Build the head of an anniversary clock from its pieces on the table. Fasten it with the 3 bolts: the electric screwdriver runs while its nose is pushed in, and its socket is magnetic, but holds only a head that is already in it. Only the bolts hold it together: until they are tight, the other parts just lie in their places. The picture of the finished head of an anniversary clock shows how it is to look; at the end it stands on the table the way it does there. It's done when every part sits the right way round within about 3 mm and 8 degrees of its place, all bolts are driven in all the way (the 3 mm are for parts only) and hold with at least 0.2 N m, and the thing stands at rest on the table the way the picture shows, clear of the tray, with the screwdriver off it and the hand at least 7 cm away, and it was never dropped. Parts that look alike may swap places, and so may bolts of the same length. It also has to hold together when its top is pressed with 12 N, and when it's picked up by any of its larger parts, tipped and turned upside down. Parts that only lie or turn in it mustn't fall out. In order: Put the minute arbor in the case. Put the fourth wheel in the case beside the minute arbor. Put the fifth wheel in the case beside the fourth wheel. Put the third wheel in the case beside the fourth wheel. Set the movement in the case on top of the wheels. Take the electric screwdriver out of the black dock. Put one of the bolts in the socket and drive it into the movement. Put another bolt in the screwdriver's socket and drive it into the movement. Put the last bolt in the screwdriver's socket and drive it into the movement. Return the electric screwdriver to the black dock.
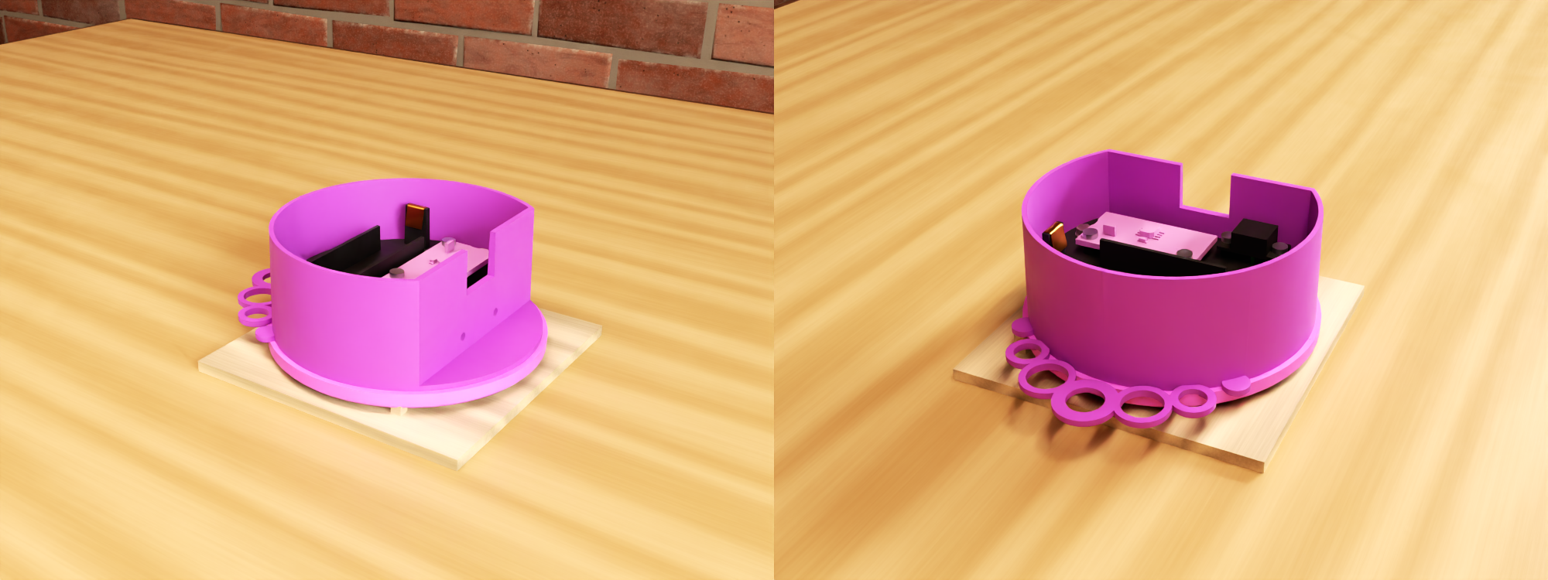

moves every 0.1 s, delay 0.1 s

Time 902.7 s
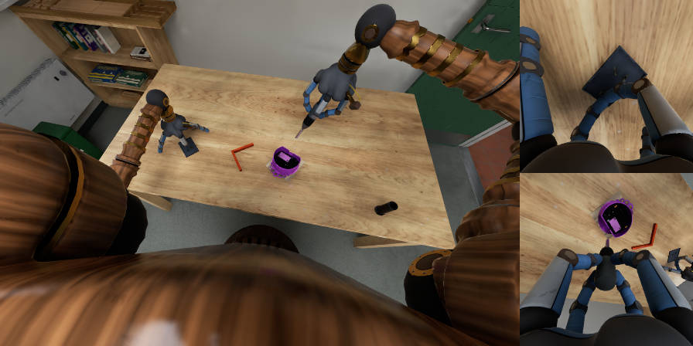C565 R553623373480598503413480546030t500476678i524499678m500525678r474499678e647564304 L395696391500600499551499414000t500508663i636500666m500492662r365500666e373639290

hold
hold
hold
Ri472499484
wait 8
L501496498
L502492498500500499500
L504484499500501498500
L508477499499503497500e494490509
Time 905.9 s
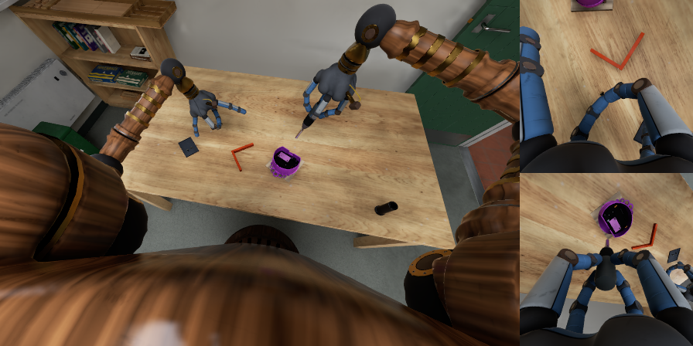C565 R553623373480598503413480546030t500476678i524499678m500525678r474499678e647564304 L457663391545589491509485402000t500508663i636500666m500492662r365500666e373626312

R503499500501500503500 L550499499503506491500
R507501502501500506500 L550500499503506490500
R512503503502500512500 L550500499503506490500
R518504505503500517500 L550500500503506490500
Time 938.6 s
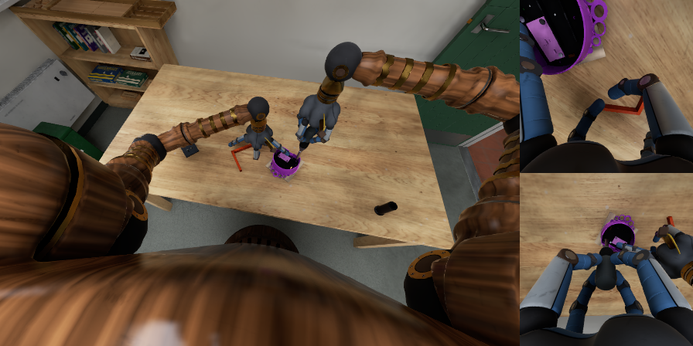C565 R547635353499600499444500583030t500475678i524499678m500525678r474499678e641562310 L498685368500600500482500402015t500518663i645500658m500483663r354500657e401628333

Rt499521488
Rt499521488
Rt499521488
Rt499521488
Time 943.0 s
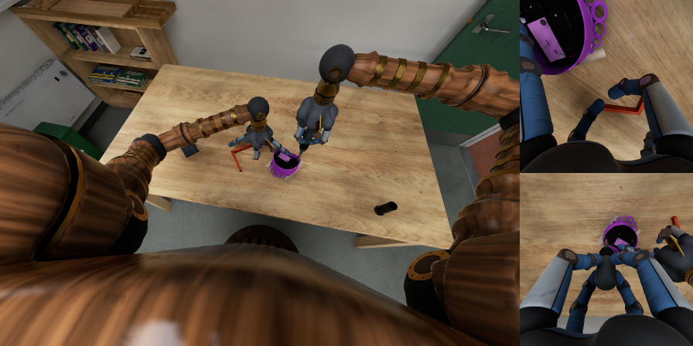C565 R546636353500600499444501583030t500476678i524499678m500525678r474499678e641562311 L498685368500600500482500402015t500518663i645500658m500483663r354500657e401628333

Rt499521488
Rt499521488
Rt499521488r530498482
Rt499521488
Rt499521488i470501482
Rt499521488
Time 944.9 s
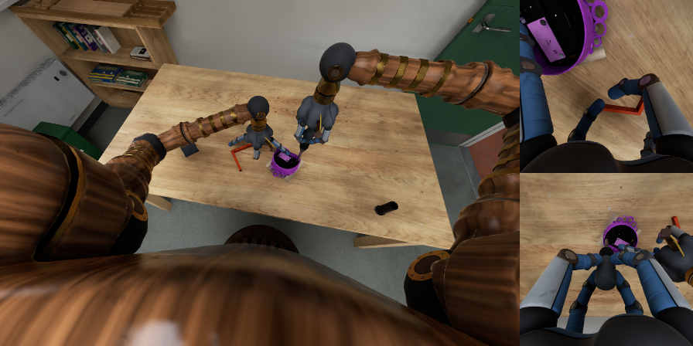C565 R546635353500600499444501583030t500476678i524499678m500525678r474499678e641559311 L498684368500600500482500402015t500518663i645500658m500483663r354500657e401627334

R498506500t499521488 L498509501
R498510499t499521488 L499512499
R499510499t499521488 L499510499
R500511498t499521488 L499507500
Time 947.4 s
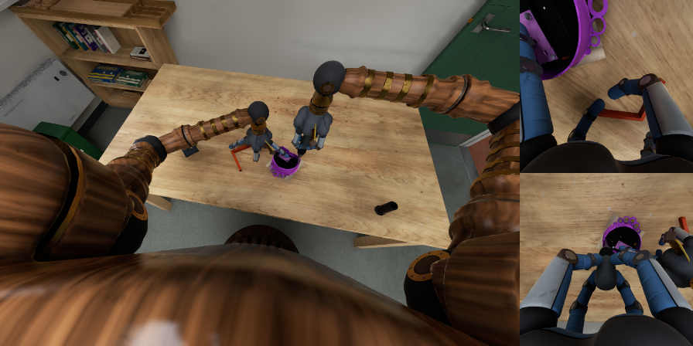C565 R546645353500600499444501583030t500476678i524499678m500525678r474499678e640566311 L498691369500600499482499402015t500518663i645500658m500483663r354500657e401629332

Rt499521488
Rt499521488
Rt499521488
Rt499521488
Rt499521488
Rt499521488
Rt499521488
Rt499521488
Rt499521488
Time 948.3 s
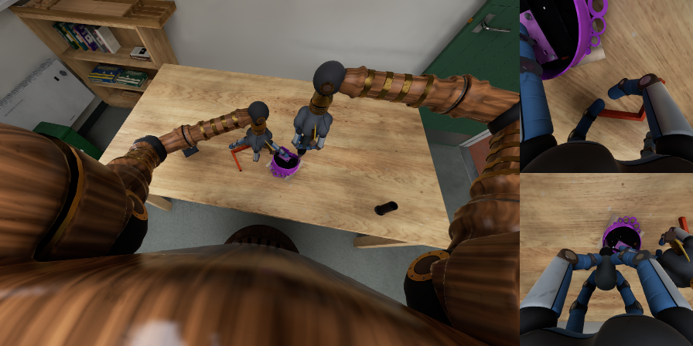C565 R546645353500600499444501583030t500476678i524499678m500525678r474499678e640566311 L498691369500600499482499402015t500518663i645500658m500483663r354500657e401629332

Rt499521488
Rt499521488
Rt499521488
Rt499521488
Rt499521488
Rt499521488
Rt499521488r530499482
Rt499521488
Rt499521488
Rt499521488
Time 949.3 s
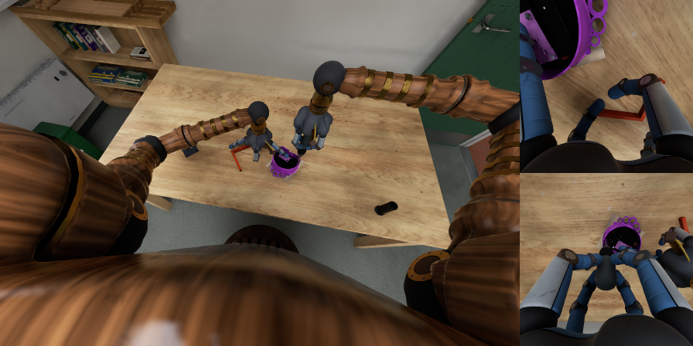C565 R546645353500600499444501583030t500476678i524499678m500525678r474500678e640566311 L498691369500600499482499402015t500518663i645500658m500483663r354500657e401629332

Rt499521488
Rt499521488
Rt499521488
Rt499521488
Rt499521488
Rt499521488r530498481
Rt499521488
Rt499521488i470501481
Rt499521488r530498482
Rt499521488
Rt499521488
Rt499521488
R500499499t499521488
R500500500t499521488
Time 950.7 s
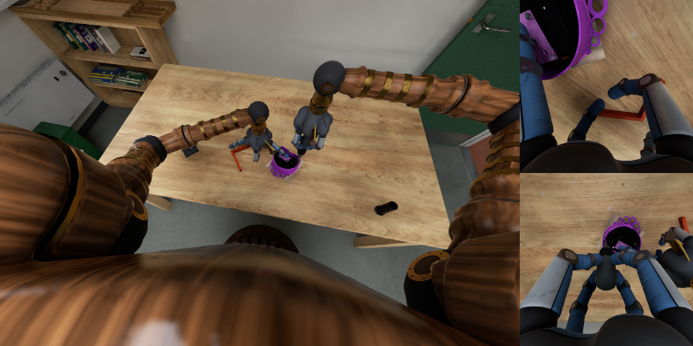C565 R546645353500600499444501583030t500476678i524499678m501525678r474500678e640566311 L498691369500600499482499402015t500518663i645500658m500483663r354500657e401629332

R499500500t499521488
R499500499t499521488
R499500499t499521488
R500500499t499521488
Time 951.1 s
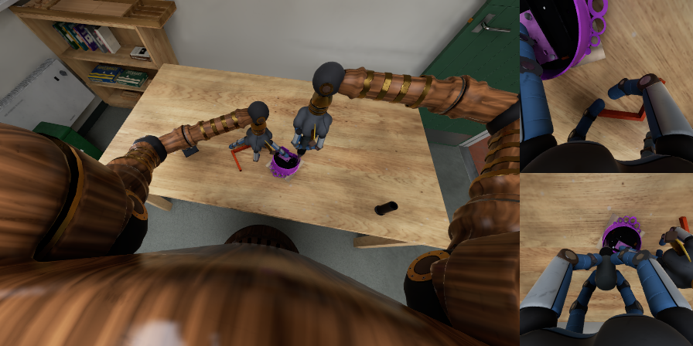C565 R546646353500600499444501583030t500476678i524499678m501525678r474500678e640567312 L498691369500600499482499402015t500518663i645500658m500483663r354500657e401629332

R500500499t499521488
R500500499t499521488
R500501499t499521488r530497482
Rt499521488
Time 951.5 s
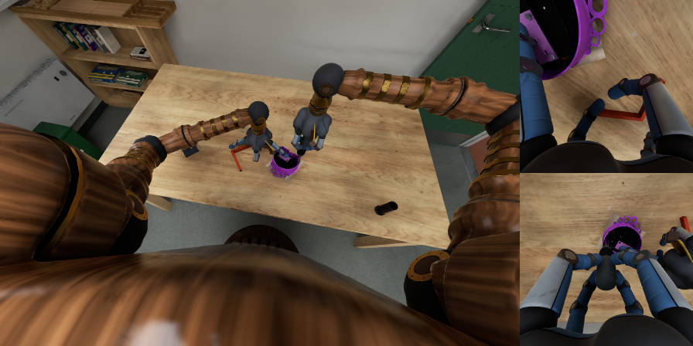C565 R546647353500600499444501583030t500476678i524499678m500525678r474499678e640567311 L498691369500600499482499402015t500518663i645500658m500483663r354500657e401629332

R499500498t499521488
Rt499521488
Rt499521488
R500499499t499521488
Rt499521488
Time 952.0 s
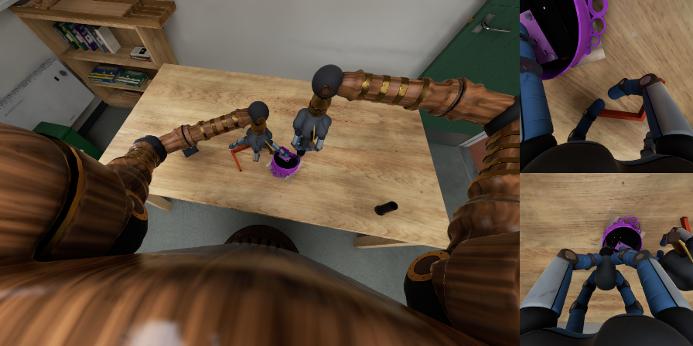C565 R546648353500600499444501583030t500476678i524499678m500525678r474499678e640568311 L498691369500600499482499402015t500518663i645500658m500483663r354500657e401629332

Rt499521488
Rt499521488
Rt499521488
Rt499521488m499471482
Rt499521488
Rt499521488
Rt499521488
R500499499t499521488i470502481
R500502499t499521488
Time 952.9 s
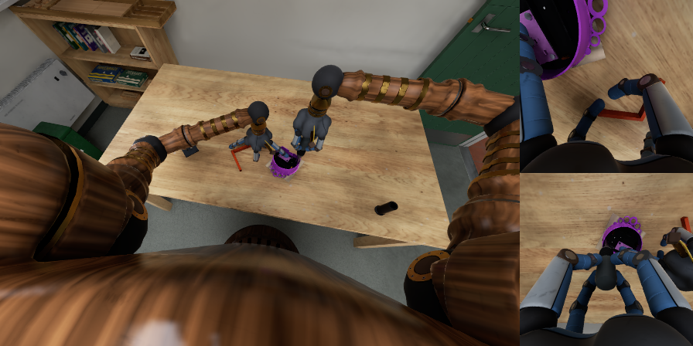C565 R546648353500600499444501583030t500476678i524499678m500525678r474499678e640568311 L498691369500600499482499402015t500518663i645500658m500483663r354500657e401629332

R500504499t499521488
R500505499t499521488
Rt499521488
Rt499521488m499472483
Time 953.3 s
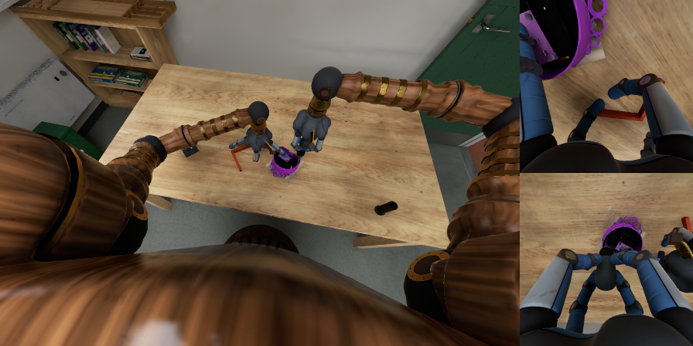C564 R546649353500600499444501583030t500476678i524500678m500525678r474499678e640569312 L498691369500600500482499402015t500518663i645500658m500483663r354500657e401629332

R500503499t499521488
Rr530498482
Rt499521488i470501482
R500503499t499521488
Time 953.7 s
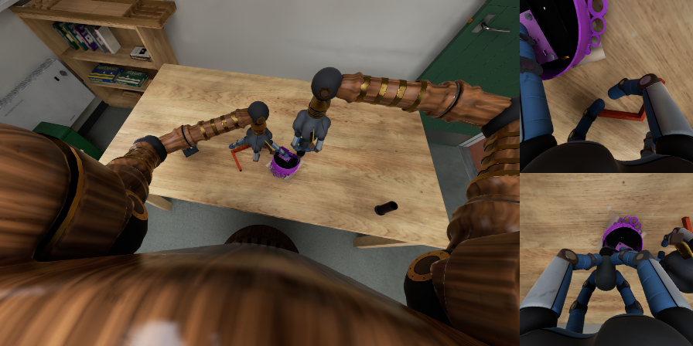C564 R546650353500600499444501583030t500476678i524500678m500525678r474499678e640569312 L498691369500600500482499402015t500518663i645500658m500483663r354500657e401629332

Rt499521488
hold
R500503499
hold
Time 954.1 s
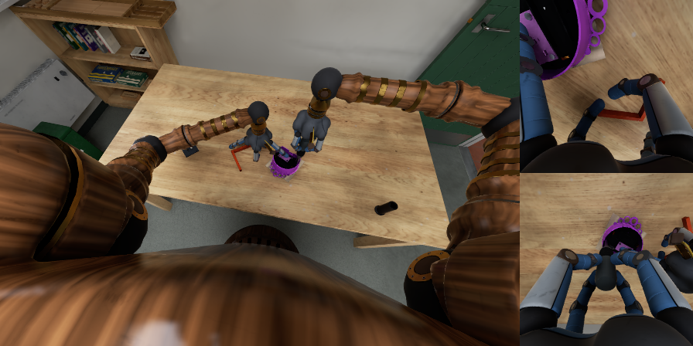C564 R546650353500600499444501583030t500476678i524500678m500525678r474499678e640569312 L498691369500600500482499402015t500518663i645500658m500483663r354500657e401629332

R500503499t499521489
Rt499521489
R500504499t499521488m500472483
Rt499521488
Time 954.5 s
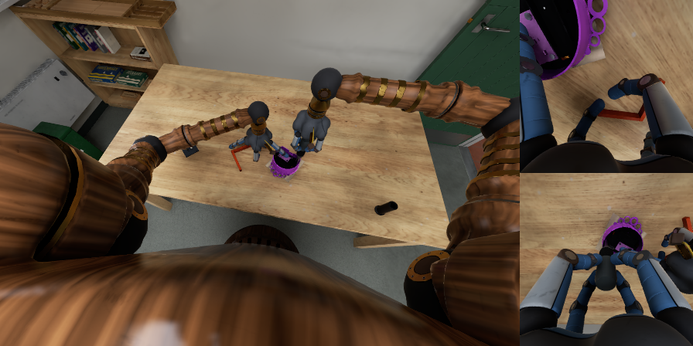C564 R546650354500600499444501583030t500476678i524500678m500525678r474499678e640569312 L498691369500600500482499402015t500518663i645500658m500483663r354500657e401629332

Rt499521488
Rt499521488
Rt499521488
Rt499521488
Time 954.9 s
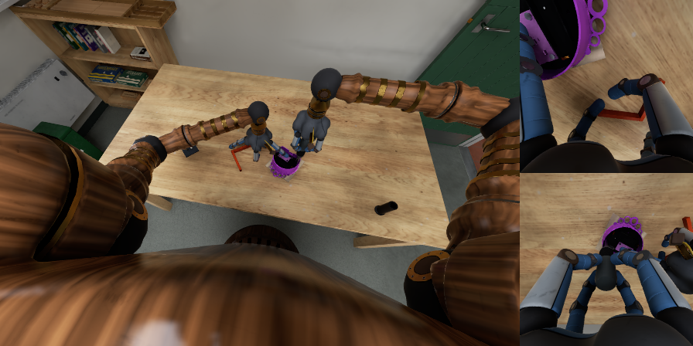C564 R546650354500600499444501583030t500476678i524499678m500525678r474499678e640569312 L498691369500600500482499402015t500518663i645500658m500483663r354500657e401629332

Rt499521488
R500503498t499521488
Rt499521488
R500503499t499521488
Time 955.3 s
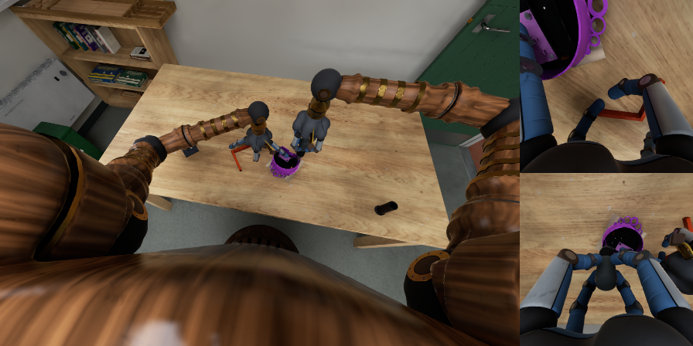C564 R546650353500600499444501583030t500476678i524499678m500525678r474499678e640570312 L498691369500600500482499402015t500518663i645500658m500483663r354500657e401629332

Rt499521488
R500504499t499521488
Rt499521488
Rt499521488
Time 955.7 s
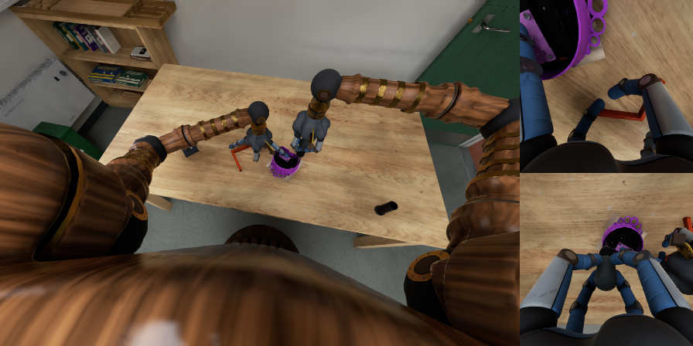C564 R546651353500600499444501583030t500476678i524499678m501525678r475500678e640570312 L498691369500600500482499402015t500518663i645500658m500483663r354500657e401629332

Rt499521488m498472483
Rt499521488i469507481m492472483r528492483
Ri468509480m490472483
Rt499521488i469505481m494472483
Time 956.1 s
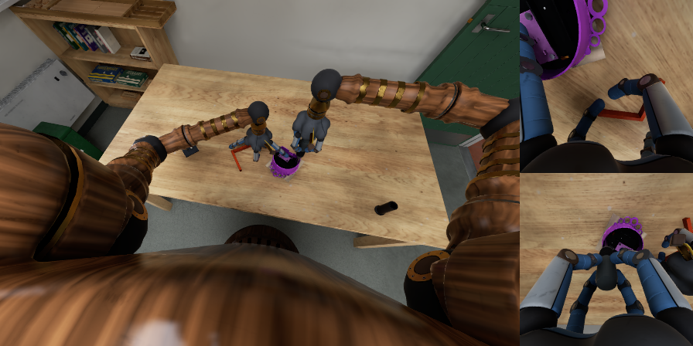C564 R546651354500600499444501583030t500476678i524499678m501525678r474500678e640570312 L498691369500600500482499402015t500518663i645500658m500483663r354500657e401629332

Rt499521488m497472483
Rt499521488i471502482m499472483r530497482
Rt499521488m500472483
Rt499521488e475638473
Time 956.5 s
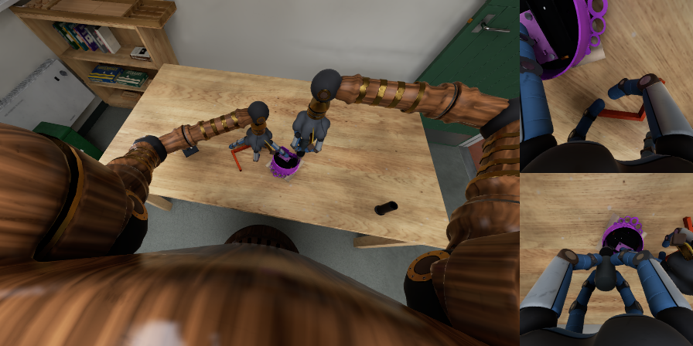C564 R546651354500600499444501583030t500476678i523500678m499525678r474499678e640570312 L498691369500600500482499402015t500518663i645500658m500483663r354500657e401629332

Rt499521488
Rt499521488
Rt499520488m500471483
Rt499520488
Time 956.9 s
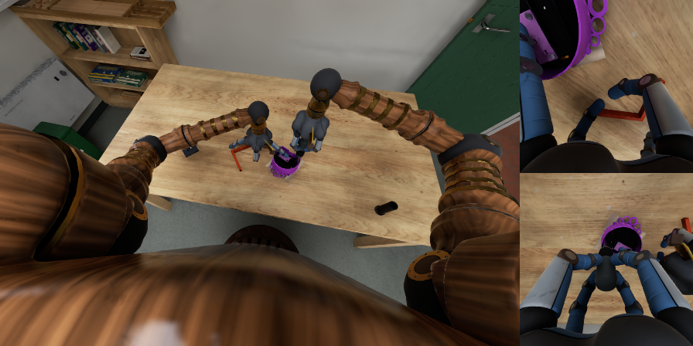C565 R546651354500600499444501583030t500476678i523500678m499526678r474499678e634602305 L498690369500600500482499402015t500518663i645500658m500483663r354500657e401629332

Rt499521488
R499503499500500499500t499521488r530498482
Rt499521488
Rt499521488
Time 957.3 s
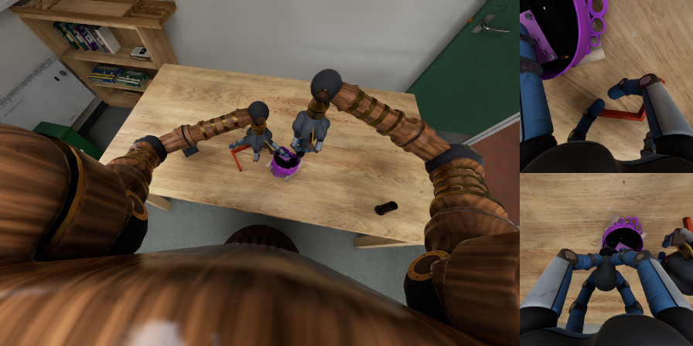C564 R546651354501600499444501583030t500476678i523500678m499526678r474499678e634604305 L498691369500600500482500402015t500518663i645500658m500483663r354500657e401629332

Rt499521488
Rt499521488
Rt499521488
Rt499521488i471501483
Rt499521488
Rt499521488
Rt499521488
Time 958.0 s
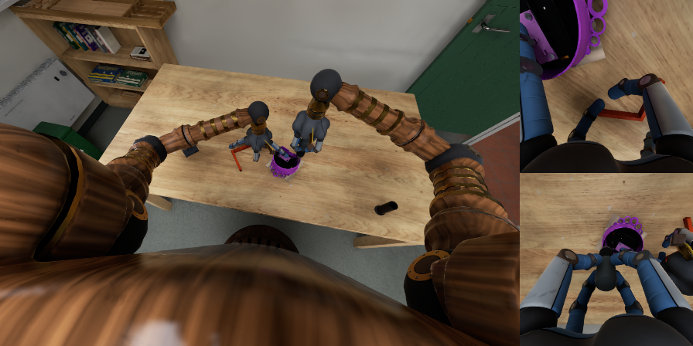C564 R546651354501600499444501583030t500476678i523500678m500526678r474499678e633604305 L498691369500600500482499402015t500518663i645500658m500483663r354500657e401629332

Rt499521488 L500500499
Rt499521488 L500504499
Rt499521488 L500509499
Rt499521488 L499510499
Rt499521488m500471483r530498482 L499509499
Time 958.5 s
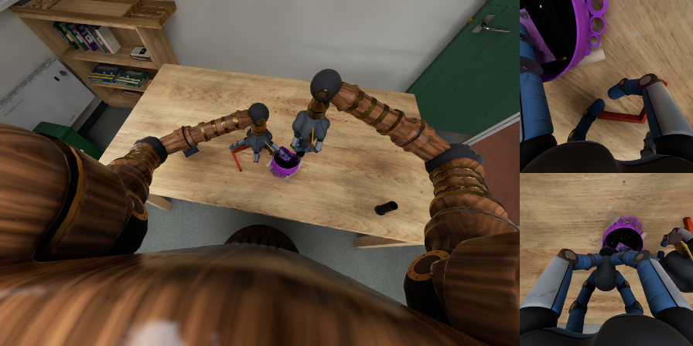C564 R546651354501600499444501583030t500476678i523500678m500526678r474499678e633604305 L498693369500600499482499402015t500518663i645500658m500483663r354500657e401630332

Rt499521488 L500507499i501500499
Rt499521488 L500507499i501500499
R500502499t499521488e501497500 Li501500499
R500501499t499521488e503491502 Li501500499
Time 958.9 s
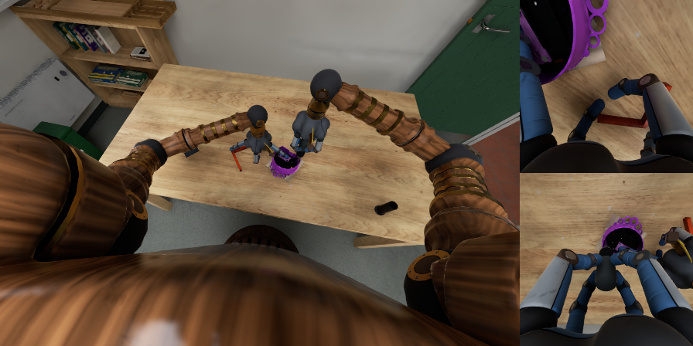C564 R546651354501600499444501583030t500476678i524500678m500526678r474499678e634603305 L498696369502600499482499402015t500518663i649500655m500483663r354500657e401632330

R500499499t499521488r531498482e505487503
R500498499t499521488e505486504 Li499500501
R500495499t499521488e504484504
R500492498t499521488e504483505 Li498500502
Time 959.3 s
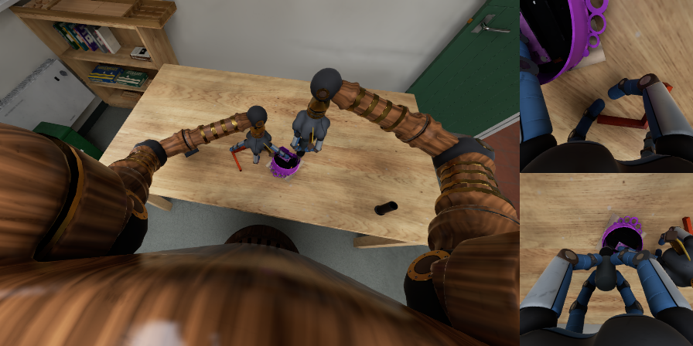C565 R546650353501600499444502583030t500476678i524499678m500526678r474499678e636597307 L498696369502600499482500402015t500518663i650500654m500483663r354500657e401632330

R500487499t499521488e505476506 Li497500502
R500482499t499521488e506468508
R500479499t499521488e506464508 L500497498i497501502
R501478499t499521488e504472506 L499492498i496501503
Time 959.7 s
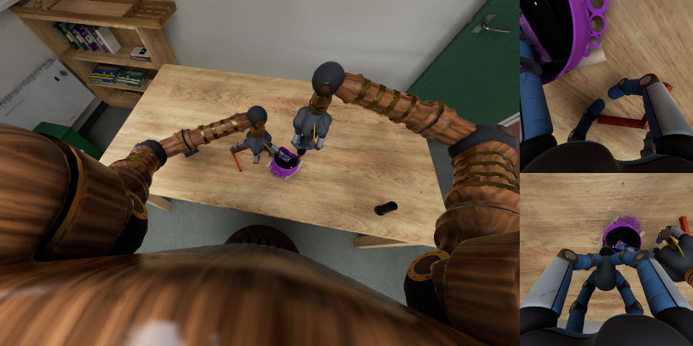C565 R546645353501600499444502583030t500476678i524499678m500526678r474499678e637588309 L498696369502600499482500402015t500518663i648499655m500483663r354500657e401631329

R501476503500497501500t499521488 L497486499i496501503
R503476507500494503500t499521488 L495482500i499501500
R505476512501490505500t499521488 L492483500i503500497e496490506
R508477517502486506500t499521488 L488485501i508500492
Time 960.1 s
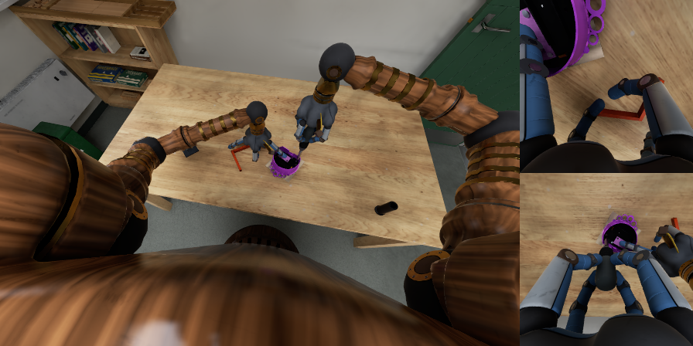C565 R547634356497600499437499578030t500476678i524499678m500526678r474499678e640578309 L496689369500600500482500402015t500518663i639501663m500483663r354500657e399629331

R510479523503482507500t499521488 L483485503500499500500
R511482527504479508500t499521488i471502482e507498493 L478484503500497500500
R510486525504481507500t499521488 L471485504500492501500i505499496e477484500
R509488520504484506500t499521488 L467486503500486500500i505499496e473480498
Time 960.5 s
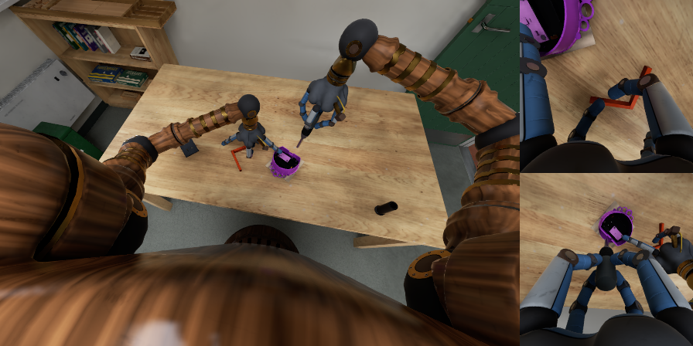C565 R551626368486599501419488557030t500476678i524501678m499526678r474498678e643577306 L486682370500600500488500401015t500518663i642500661m500483663r354500657e391625330

R506491514503489505500t499521488m501471483r531500482 L461488504499480500500e472489489
R504493508502493503500t499521488i471498482r530503482 L457491503499475500500i502500498e469488486
Rt499521488m503471483 L454493504500471500500e469490482
R500498500t499521488r530504482 L451493504500468501500e473497476
